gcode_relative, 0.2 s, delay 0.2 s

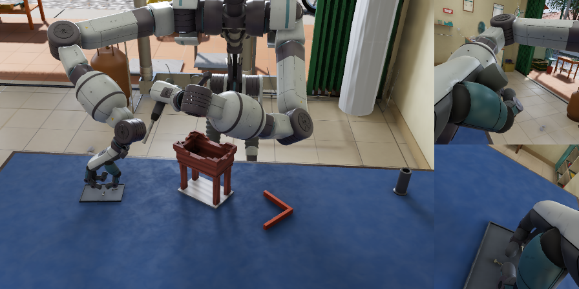R 644 -432 782, 10 3 -99, -1 -100 -3, 2, tips 24 42 133, 27 75 136, 9 54 93. L 507 -211 1080, -73 -11 -67, 13 95 -30, 0, tips 48 -80 126, 30 -52 81, 8 -50 81. Base. Camera 1868 71 1803, -83 -7 -55, -8 100 0

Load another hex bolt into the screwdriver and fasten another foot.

T1 G91 G1 X0.2 Y0.2 Z-5.6
